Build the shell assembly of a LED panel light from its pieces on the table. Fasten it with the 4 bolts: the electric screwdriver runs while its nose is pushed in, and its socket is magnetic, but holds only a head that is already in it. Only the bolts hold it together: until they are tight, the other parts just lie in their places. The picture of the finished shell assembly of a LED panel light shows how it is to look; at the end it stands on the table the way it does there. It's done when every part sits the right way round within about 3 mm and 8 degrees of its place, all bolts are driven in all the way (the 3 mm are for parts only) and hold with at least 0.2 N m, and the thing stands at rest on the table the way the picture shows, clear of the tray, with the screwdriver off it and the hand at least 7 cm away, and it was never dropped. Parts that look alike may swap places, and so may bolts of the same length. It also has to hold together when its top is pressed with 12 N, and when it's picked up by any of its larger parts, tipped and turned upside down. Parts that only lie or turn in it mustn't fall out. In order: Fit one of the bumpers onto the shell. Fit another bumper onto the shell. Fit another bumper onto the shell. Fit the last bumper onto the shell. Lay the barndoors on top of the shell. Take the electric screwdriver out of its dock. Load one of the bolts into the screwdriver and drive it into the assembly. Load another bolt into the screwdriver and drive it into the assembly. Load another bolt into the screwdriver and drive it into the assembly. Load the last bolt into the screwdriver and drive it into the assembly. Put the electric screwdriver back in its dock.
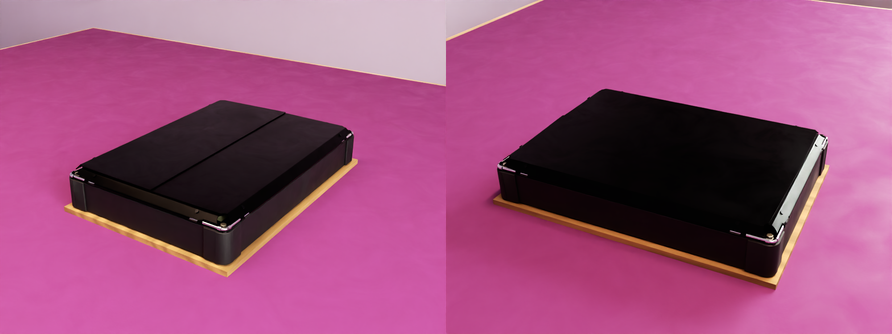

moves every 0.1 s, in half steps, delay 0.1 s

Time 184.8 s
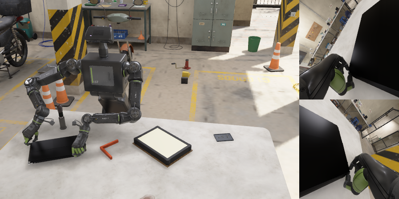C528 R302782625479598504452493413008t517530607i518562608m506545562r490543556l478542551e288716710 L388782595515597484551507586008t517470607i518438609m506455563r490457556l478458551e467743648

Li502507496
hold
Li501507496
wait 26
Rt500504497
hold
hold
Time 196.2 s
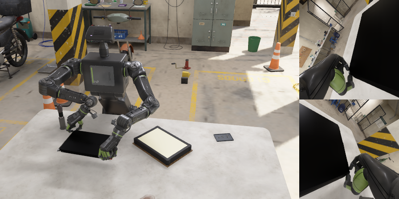C528 R377754618482597514416492446008t517531607i518562608m506545562r490543556l478542551e336691648 L438754551506598479585506552007t517469607i518440609m506455563r490457556l478458551e494718636

L491494506
Ri501495498 Lt503495498
hold
hold
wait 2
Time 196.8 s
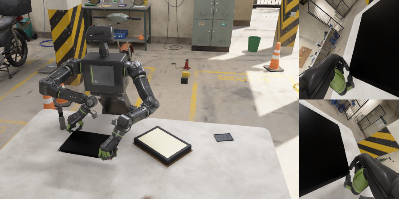C528 R377754618482597514416493446008t517531607i518562608m506545562r490543556l478542551e337690648 L438754551505598479585507552007t517469607i518440609m506455563r490457556l478458551e494718636

hold
hold
hold
hold
hold
hold
hold
hold
hold
hold
hold
hold
hold
hold
hold
Li502507496
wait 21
Li501507496
hold
hold
Lt503494497
hold
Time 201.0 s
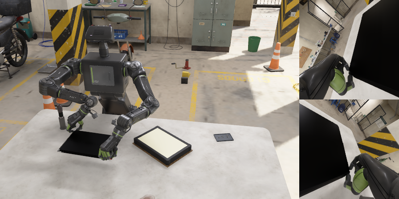C528 R377754618482597514416493446008t517531607i518562608m506545562r490543556l478542551e337690648 L438754551505598479585507552007t517469607i518440609m506455563r490457556l478458551e494718636

hold
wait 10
B500501499
B498504497
B494510494
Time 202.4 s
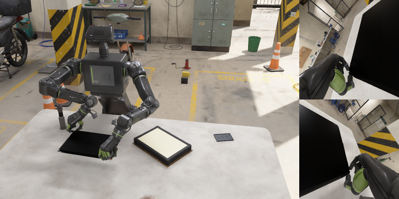C528 R377754618482597514416493446008t517531607i518562608m506545562r490543556l478542551e337690648 L438754551505598478586507551007t517469607i518440609m506455563r490457556l478458551e494718636

B491516491
Rt502504497 B488522487
B484528484
B481534481
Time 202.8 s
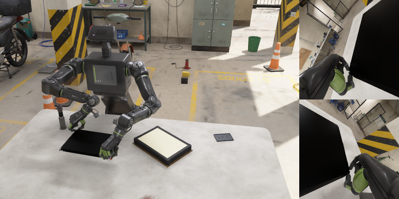C528 R380754622483597515415493448008t517531607i518562608m506545562r490543556l478542551e341690653 L439754552505597478587507549007t517469607i518440609m506455563r490457556l478458551e498718636

B479539477
B477543474
B475547472
L495496507 B473551470
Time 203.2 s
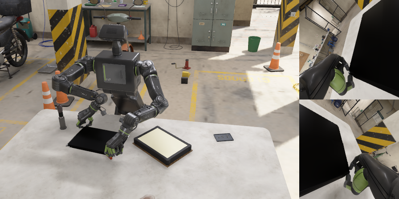C528 R392754630484597516411493454007t517531607i518562608m506545562r490543556l478542551e354690664 L446754557503597478590507543007t517469607i518440609m506455563r490457556l478458551e510718637

B471555468
B469559466
B468561465
B467563463
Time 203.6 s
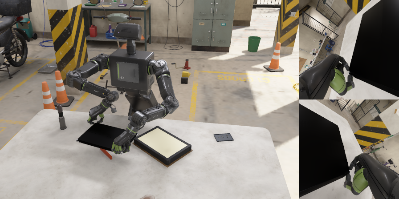C528 R408754641485597517407493463007t517531607i518562608m506545562r490543556l478542551e374690678 L455754563501597478594507534007t517469607i518440609m506455563r490457556l478458551e526718636

B467563463
B467564462
B466565462
B466565462
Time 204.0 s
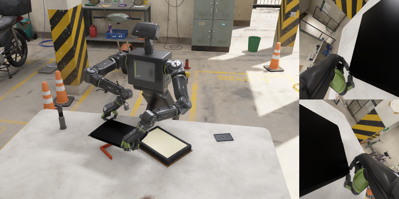C528 R429754651487597519404493474007t517531607i518562608m506545562r490543556l478542551e399690692 L467754569499598478597507524007t517469607i518440609m506455563r490457556l478458551e546718634

B467564463
B468562464
B468560465
B470557466
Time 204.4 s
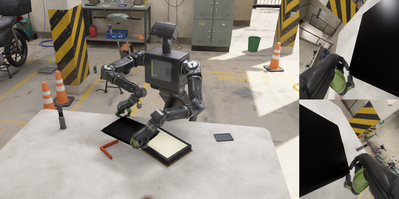C528 R451754659489597520401492484007t517531607i518562608m506545562r490543556l478542551e425690703 L479754573496598478599507513007t517469607i518440609m506455563r490457556l478458551e564718629

B472553468
B473550471
B475546473
B478541476
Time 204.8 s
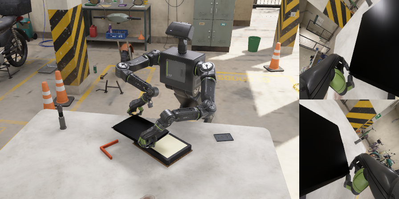C528 R469754664491597521400493494007t517531607i518562608m506545562r490543556l478542551e449690710 L490754576494598479600507503007t517469607i518440609m506455563r490457556l478458551e580718623

B481536479
B483531482
B486526484
B489520488
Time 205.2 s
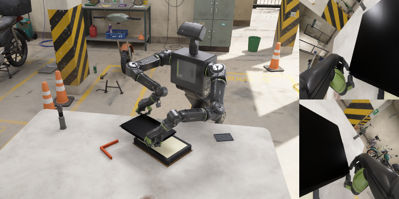C528 R483754666493597521400492501007t517531607i518562608m506545562r490543556l478542551e465690714 L497754577493598479600507496007t517469607i518440609m506455563r490457556l478458551e590718618

B492514492
B496508496
hold
hold
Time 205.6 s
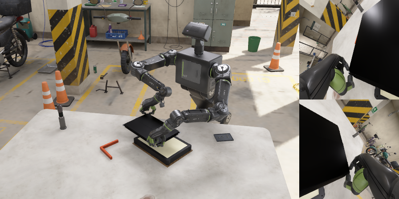C528 R489754667493597522400492503007t517531607i518562608m506545562r490543556l478542551e472690715 L500754577492598479600507494007t517469607i518440609m506455563r490457556l478458551e594718616

hold
hold
hold
hold
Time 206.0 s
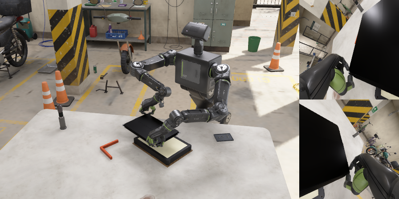C528 R488754667494597522400493503007t517531607i518562608m506545562r490543556l478542551e472690715 L500754577492598479600507494007t517469607i518440609m506455563r490457556l478458551e594718616

hold
hold
hold
hold
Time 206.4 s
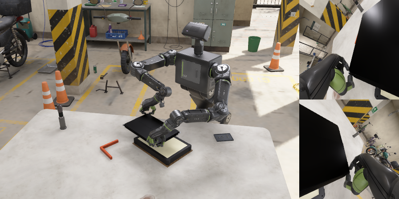C528 R488754667493597522400493503007t517531607i518562608m506545562r490543556l478542551e472690715 L500754577492598479600507494007t517469607i518440609m506455563r490457556l478458551e595718616

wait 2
R502502497 L498500511
R504510498e506496492 L499508512
R508522498t502503498e510490485 L500522510
R511530498e514492483 L503532509e502512508
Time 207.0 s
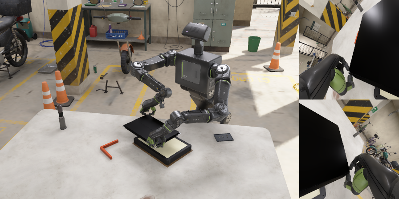C528 R489756667493597522400493503007t517531607i518562608m506545562r490543556l478542551e472690714 L500756577492597479600507494007t517469607i518440609m506455563r490457556l478458551e595719616

R512536496498502499500e516496480 L504538508500502500500
R514544497 L506544509
R513546499 L507548512e502520511
R511536498 L503534509
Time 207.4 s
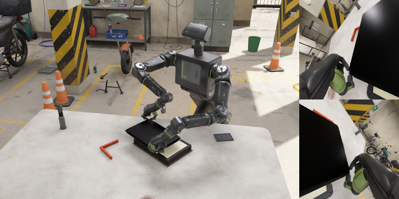C528 R491766667494597522400493504007t517531607i518562608m506545562r490543556l478542551e475691711 L502766577493598479600506493007t517469607i518440609m506455563r490457556l478458551e596724617

R508526496 L503528509
R507518497 L502520511
R505506496 L499506509
hold
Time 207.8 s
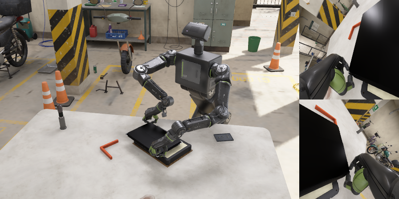C528 R493772667494597522400493504007t517531607i518562608m506545562r490543556l478542551e477695709 L503772577492598479600506493007t517469607i518440609m506455563r490457556l478458551e597726618

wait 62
L498494511
R507496497 L507496512
R517498497 L517498511
R529498496 L529500510
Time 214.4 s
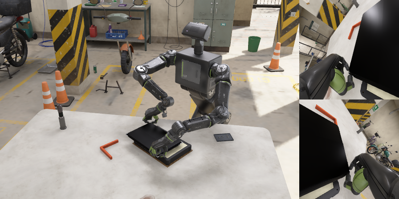C528 R493772667494597522400493504007t517531607i518562608m506545562r490543556l478542551e477696709 L504772577492598479600506493007t517469607i518440609m506455563r490457556l478458551e598726618

R538498497500498500500 L542502509
R544500496 L546502510502498501500
R541506497498498499500 L544504510t502494498
R531510497 L529508510
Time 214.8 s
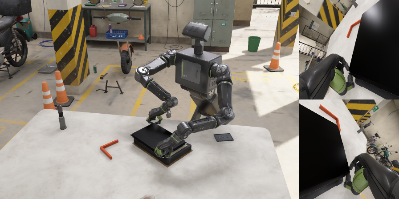C528 R500773667494597522400493503007t517531607i518562608m506545562r490543556l478542551e481698706 L512773577492598479600506494007t517469607i518440609m506455563r490457556l478458551e606728618

R518510498i501495497 L515510510
R507508497 L503508509500500500500i501508495
R502506497 L499504509
hold
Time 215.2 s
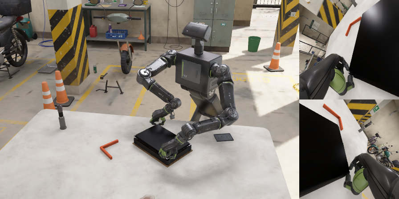C528 R505776667494597522400493503008t517531607i518562608m506545562r490543556l478542551e483700704 L517776577493598479600506494007t517469607i518440609m506455563r490457556l478458551e611729618

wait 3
L496496509
hold
R499496497
L497496508
R501498496
